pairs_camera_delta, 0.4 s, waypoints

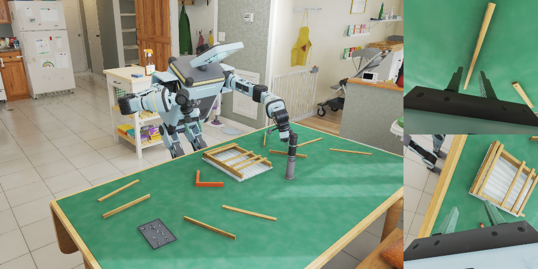R -37 -23 1719, 30 81 50, 93 -14 -33, 60. L 508 86 1832, 29 92 25, 36 -35 86, 36. Base. Camera 804, 0 -93 -37

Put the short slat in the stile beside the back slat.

R: position x=+0 y=+0 z=+0 | L: position x=+0 y=+4 z=+2 rotation rx=-0.1 ry=+0.0 rz=-0.1
